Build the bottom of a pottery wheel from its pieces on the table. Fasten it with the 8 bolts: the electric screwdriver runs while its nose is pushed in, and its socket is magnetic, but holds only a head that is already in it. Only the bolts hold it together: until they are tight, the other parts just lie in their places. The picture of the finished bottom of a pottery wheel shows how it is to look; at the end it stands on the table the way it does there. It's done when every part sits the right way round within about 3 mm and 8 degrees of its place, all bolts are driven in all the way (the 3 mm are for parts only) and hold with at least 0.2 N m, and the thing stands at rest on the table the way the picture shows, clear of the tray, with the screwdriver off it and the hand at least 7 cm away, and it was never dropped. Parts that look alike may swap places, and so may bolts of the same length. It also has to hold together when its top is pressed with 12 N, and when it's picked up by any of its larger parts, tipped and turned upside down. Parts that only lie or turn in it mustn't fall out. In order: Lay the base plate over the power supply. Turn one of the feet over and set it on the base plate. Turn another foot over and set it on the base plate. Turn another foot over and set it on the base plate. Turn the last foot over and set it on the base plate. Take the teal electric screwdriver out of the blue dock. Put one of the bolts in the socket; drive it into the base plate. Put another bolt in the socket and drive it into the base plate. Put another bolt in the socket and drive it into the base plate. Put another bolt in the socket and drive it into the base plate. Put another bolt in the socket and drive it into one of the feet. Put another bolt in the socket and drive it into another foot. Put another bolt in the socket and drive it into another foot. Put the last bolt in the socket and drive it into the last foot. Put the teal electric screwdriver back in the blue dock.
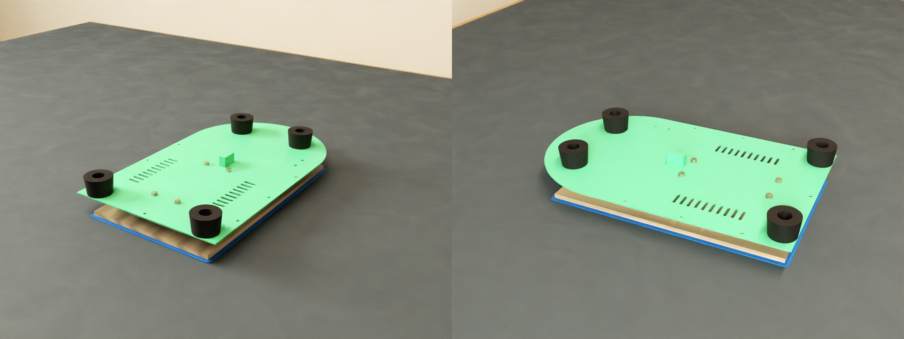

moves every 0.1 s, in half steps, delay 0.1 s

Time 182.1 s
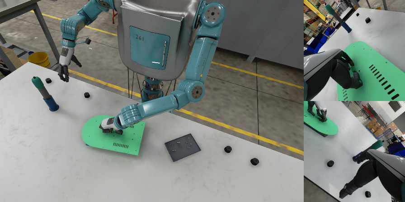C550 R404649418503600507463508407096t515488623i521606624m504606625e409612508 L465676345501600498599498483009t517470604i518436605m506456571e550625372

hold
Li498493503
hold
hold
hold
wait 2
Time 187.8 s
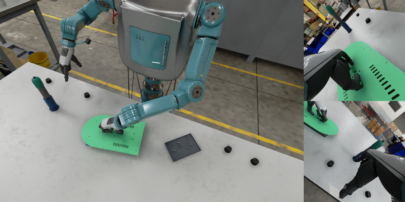C550 R404649418503600507463508407072t515488623i516605624m506544575e409612508 L465675345501600498599499483019t517477606i517429608m506456574e550625372

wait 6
Rt500502500i500499500
R491502504500498500500t500507502i500493502 L502498499
R479506506498496501500t500512501i500489501 L502490499
R457512512498492501500t500515501i500485501 L502478499
R438518517498488501500i500488500 L500466500
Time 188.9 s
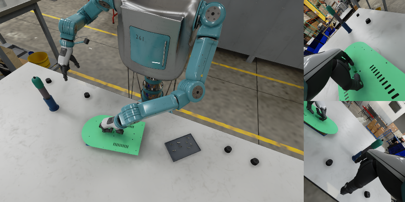C550 R398650420502600507467507406050t515502625i516591625m506543574e410611511 L465672345501600498599498483020t517477606i517428608m506456574e551624371

R422524521496484501500t500510500i500488500 L500462500i500501499
R412528523494482502500t500511500i500488500 L500462500
R407528525496482501500t500507500i500499500 L500470500
R405528525496482501500t500508499i500493499m500500499 L500480500
R407528525494482502500t501520497i501479497m500500497 L500490500
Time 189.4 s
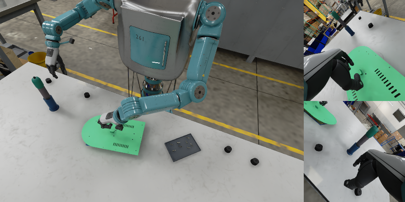C550 R377657425501600504481504402034t515514625i516581625m506543574e407605513 L465665345501600497599498483019t517477606i517429607m506456574e552623369

R409526526494482502500t502534492i503465491
R417528523496482501500t499498501i499504501m500500501
R427532517496484501500t499486502
R446538510499490503500i498520504
R466540506499494503500
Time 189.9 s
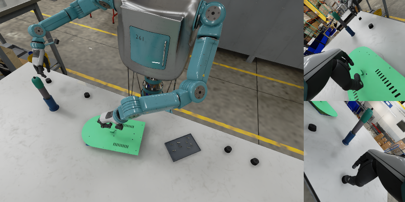C550 R355667431500600500496500400027t515518624i515576626m506543574e401604507 L465664345501600498599498483019t517477606i517429607m506456574e552622369

R484534504
R496526501
R501514502
hold
hold
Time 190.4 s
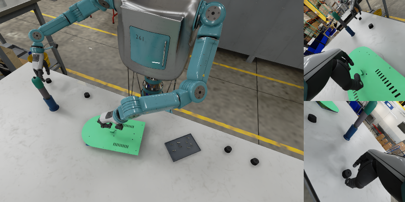C550 R354671431499600500496500400029t515516624i515577626m506543574e401606505 L465664345501600498599498483019t517477606i517429607m506456574e552622369

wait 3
Lt500502503i499497505
Lt501510512i498487514
Lt502522517i498474516
Lt498529513i500472510
Lt499524505i501484503
Lt498514500i501494500
